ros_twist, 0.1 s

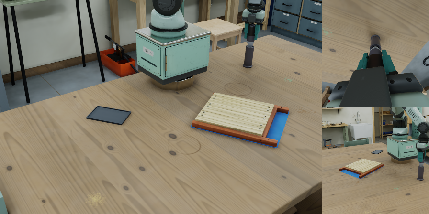R 81 402 157, 1 0 -100, -86 -50 -1, 36. Camera 1258 -960 778, -71 50 -50, 58 82 0

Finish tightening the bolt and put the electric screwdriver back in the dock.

twist: {linear: {x: 0.001, y: 0.001, z: -0.023}, angular: {x: 0.00, y: 0.00, z: 0.00}}
gripper: {position: 0.026}
